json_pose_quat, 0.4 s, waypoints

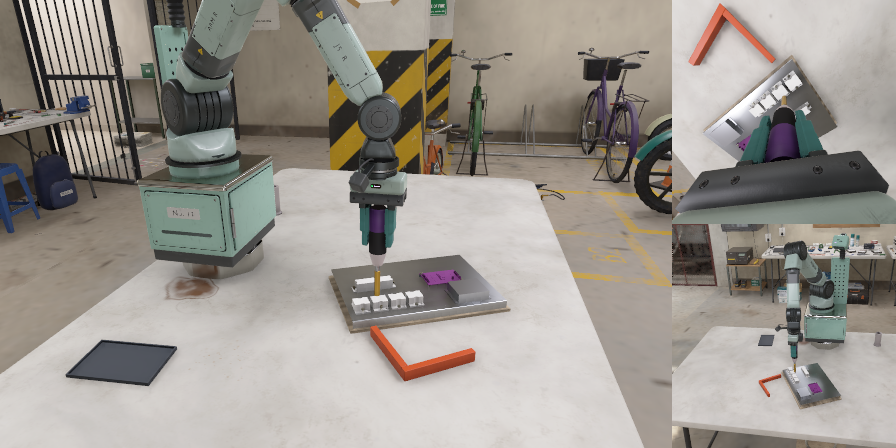R 411 -146 921, 0 -1 -100, -100 1 0, 33. Camera 550 -932 1271, -25 89 -37, 97 26 -2
{"arm": {"position": [0.411, -0.146, 0.921], "rotation": [0.004, 0.703, -0.712, 0.001], "gripper": 0.033}}

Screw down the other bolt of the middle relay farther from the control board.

{"arm": {"position": [0.415, -0.151, 0.932], "gripper": 0.001}}
